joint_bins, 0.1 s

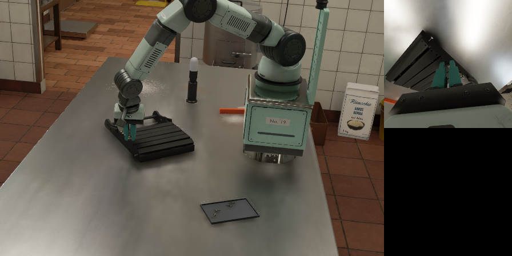R joints -34 59 -13 93 -10 36 118, 480 121 66, 3 -30 -95, 99 11 0, 11. Camera 143 1740 874, 7 -90 -42, -99 -11 6

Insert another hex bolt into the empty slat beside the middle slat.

125 123 129 129 124 134 122 30
